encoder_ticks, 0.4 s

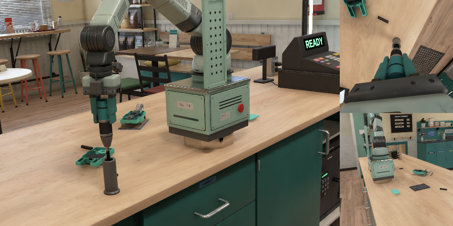R joints -78 47 29 85 -26 55 -6, -58 523 226, 0 0 -100, -86 -50 0, 36. Camera -1038 1251 552, 68 -69 -26, -72 -69 -5
1159,2579,2373,3014,1755,2670,1979,36

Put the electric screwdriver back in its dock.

1153,2601,2363,3020,1744,2641,1988,0
